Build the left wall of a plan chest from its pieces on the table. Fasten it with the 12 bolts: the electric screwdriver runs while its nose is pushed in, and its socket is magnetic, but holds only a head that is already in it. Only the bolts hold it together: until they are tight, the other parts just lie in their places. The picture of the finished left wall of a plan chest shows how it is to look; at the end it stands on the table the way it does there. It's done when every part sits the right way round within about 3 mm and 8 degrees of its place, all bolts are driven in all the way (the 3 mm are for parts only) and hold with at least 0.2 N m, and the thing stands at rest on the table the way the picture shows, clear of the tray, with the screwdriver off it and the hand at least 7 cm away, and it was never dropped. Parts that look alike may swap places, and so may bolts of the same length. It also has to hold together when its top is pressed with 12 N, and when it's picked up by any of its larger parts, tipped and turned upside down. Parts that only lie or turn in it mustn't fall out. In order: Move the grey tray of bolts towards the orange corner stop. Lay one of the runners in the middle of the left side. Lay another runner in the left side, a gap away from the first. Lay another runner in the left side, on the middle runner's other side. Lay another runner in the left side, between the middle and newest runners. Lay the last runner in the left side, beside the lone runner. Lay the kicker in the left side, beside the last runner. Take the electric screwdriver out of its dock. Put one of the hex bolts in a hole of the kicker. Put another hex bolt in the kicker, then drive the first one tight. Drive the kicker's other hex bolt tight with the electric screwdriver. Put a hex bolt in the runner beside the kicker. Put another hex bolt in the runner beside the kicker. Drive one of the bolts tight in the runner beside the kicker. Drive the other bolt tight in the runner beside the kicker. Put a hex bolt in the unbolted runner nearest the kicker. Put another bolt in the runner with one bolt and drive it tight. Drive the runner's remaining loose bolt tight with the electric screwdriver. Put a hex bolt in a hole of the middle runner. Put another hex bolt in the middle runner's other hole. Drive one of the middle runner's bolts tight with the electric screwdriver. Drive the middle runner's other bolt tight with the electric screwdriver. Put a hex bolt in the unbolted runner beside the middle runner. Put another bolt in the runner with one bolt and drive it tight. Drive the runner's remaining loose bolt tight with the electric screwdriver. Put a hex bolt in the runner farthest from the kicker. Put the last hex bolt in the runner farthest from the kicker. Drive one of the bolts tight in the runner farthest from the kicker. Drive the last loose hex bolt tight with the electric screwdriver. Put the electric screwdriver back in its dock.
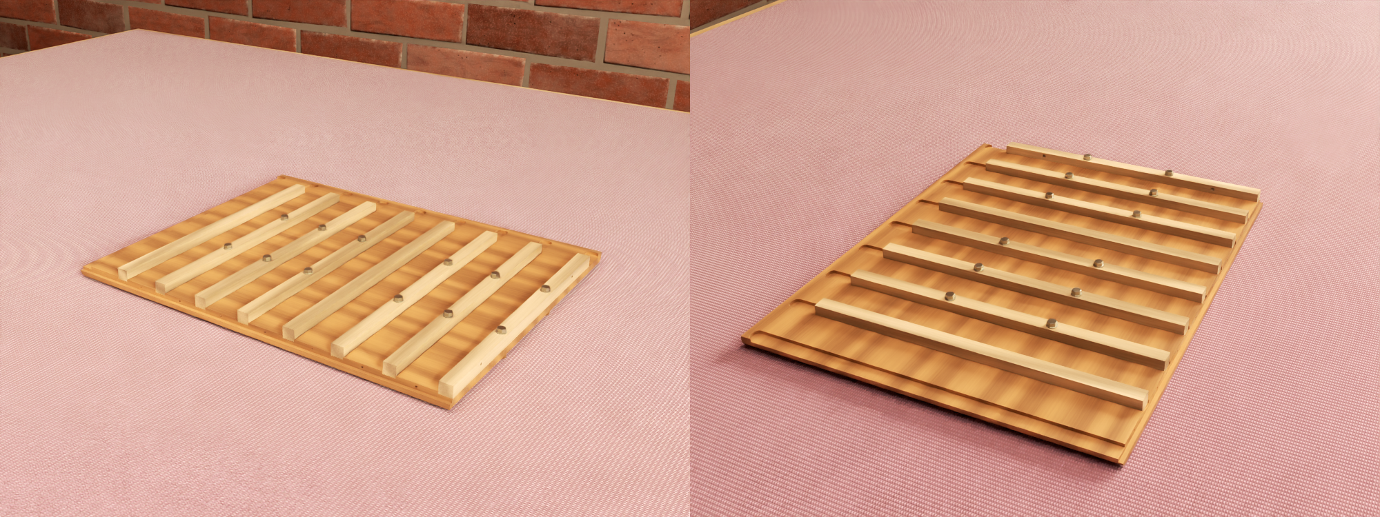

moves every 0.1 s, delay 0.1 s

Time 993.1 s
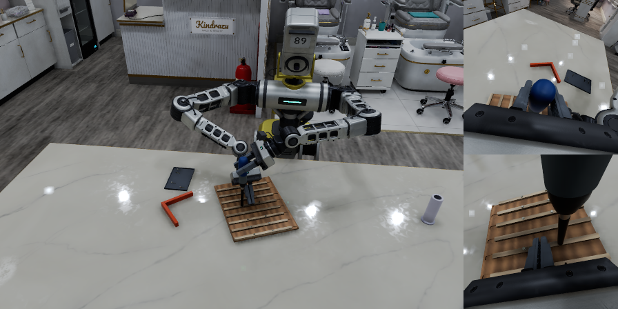C534 R520726502520567429404500473002e450661571 L505682499416552484481500598034e622649524

L517484491
L524491493
L527496499
L526500508
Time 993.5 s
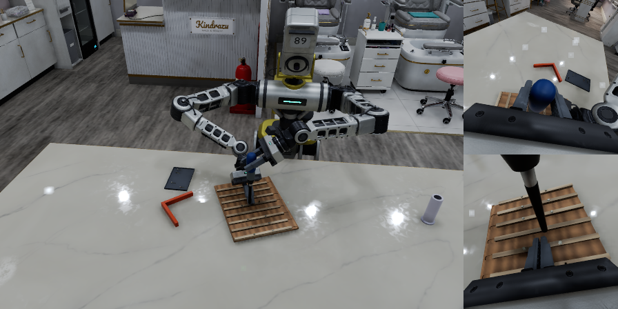C534 R520726502520567429404500473002e450661571 L515677497416553484481500598034e630648525

L521504514e523494505
Re502497497 L514506516500501500500
L508505514
L504505509
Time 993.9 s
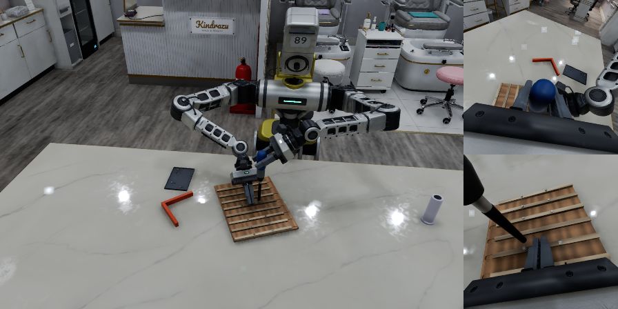C534 R520726502520568429404500473002e450660571 L521679502416552485482500598034e637646526

L502506504
L501503501
L500502500
hold
